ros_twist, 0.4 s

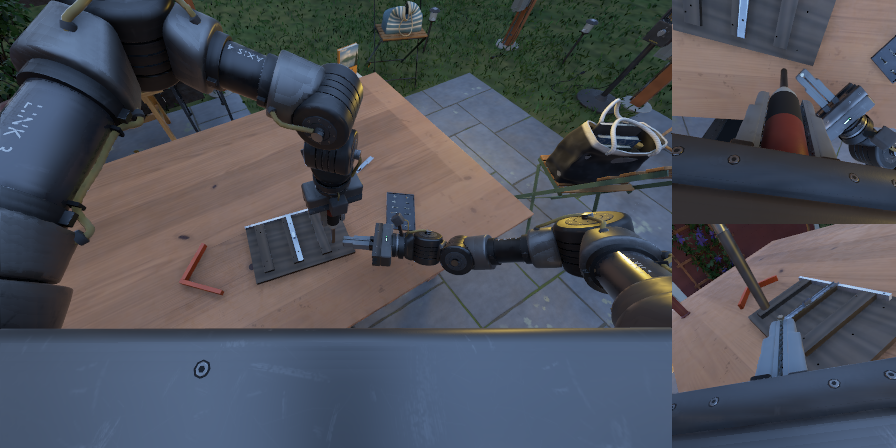R 431 -33 109, 17 97 -17, 97 -19 -17, 2. L 424 5 247, 0 0 -100, 34 -94 0, 32. Base. Head 0 60. Camera 117 -2 751, 50 0 -87, 0 -100 0

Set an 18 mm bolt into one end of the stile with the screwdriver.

right_twist: {linear: {x: -0.007, y: 0.075, z: -0.032}, angular: {x: 0.10, y: -0.36, z: 0.04}}
right_gripper: {position: 0.000}
left_twist: {linear: {x: 0.000, y: 0.000, z: -0.002}, angular: {x: 0.00, y: 0.00, z: 0.00}}
left_gripper: {position: 0.010}
cmd_vel: {linear: {x: 0.000, y: 0.000}, angular: {z: 0.000}}
head: {pan: 0.00, tilt: 0.00}
